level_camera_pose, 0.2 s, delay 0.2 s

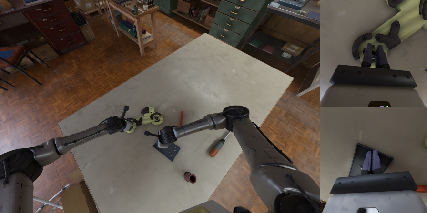R -3 713 126, -25 97 1, 6 0 100, 2. L -205 697 243, 21 90 38, 88 0 -47, 13. Base. Head -16 62. Camera 733, 0 88 47, 100 0 0
R499678282475597501506500600002 L449674311521590538588500453013 B500500500 E500500

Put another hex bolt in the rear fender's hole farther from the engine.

R499673282475597500511503599000
